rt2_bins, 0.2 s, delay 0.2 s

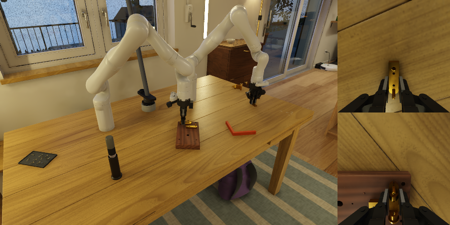R 350 38 60, 0 -1 -100, -77 64 0, 17. L 398 630 28, 0 0 -100, -35 -94 -1, 17. Camera 1186 -616 687, -73 49 -48, 57 82 -3

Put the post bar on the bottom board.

0 128 128 128 128 128 128 159 128 127 131 128 128 128 228
